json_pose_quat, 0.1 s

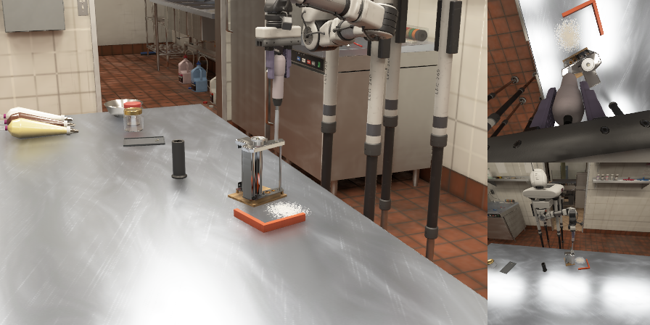R 583 423 349, 1 6 -100, 100 8 1, 35. Base. Camera 1280 1997 648, -34 -89 -30, -93 36 -1
{"arm": {"position": [0.583, 0.423, 0.349], "rotation": [0.017, -0.678, -0.734, -0.024], "gripper": 0.035}, "base": [0.000, 0.000, 0.000]}

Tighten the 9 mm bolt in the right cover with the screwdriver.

{"arm": {"position": [0.584, 0.422, 0.349], "rotation": [0.023, -0.725, -0.688, -0.030], "gripper": 0.025}}
